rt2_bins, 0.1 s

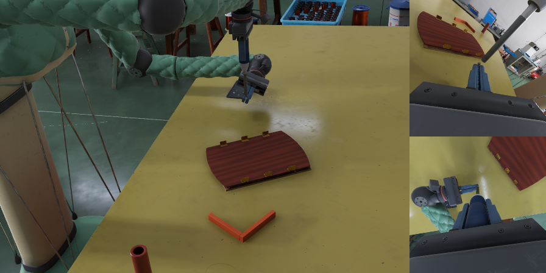R 700 282 1024, 0 1 -100, 0 -100 -1, 36. L 697 292 847, -8 -98 -20, -93 0 38, 2. Camera 1040 -1172 1655, -28 80 -54, 96 28 -9

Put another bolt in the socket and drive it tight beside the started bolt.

0 128 128 128 128 128 128 255 128 128 128 128 128 128 254
